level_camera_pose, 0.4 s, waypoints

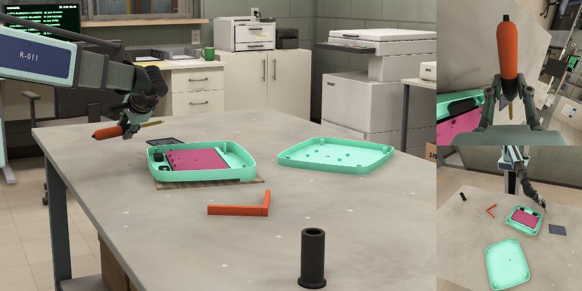R -267 369 1754, -41 65 64, -42 -76 50, 29. Base. Camera 473, 0 23 97, 100 1 0
R433592689459565564458424550029 B500500500

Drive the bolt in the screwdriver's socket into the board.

R446584685468545583507414550019
